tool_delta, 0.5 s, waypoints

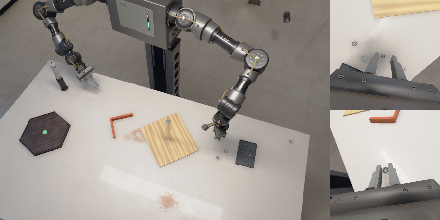R -460 1340 1088, 55 67 -49, -72 10 -68, 18. L 231 1313 729, -7 99 8, -8 -9 99, 32. Base. Camera 1402, -2 83 56, 100 3 0

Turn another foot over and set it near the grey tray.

R551489520484529567496 L585584463484511511500 B500500500
